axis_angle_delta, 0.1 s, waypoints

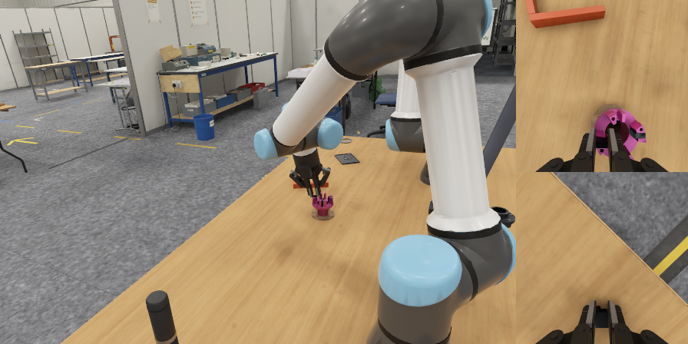R 216 -786 26, -1 0 -100, -73 -68 1, 14. L 408 -15 90, -9 -24 -97, -97 -18 13, 14. Camera 34 938 586, 48 -79 -38, -87 -49 -8

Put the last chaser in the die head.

right position: 0.0 0.0 0.1; rotation: -0.95 0.27 0.12 0.1; gripper: 0.8
left position: 0.2 0.0 -0.2; rotation: -0.04 1.00 0.06 0.5; gripper: 0.8
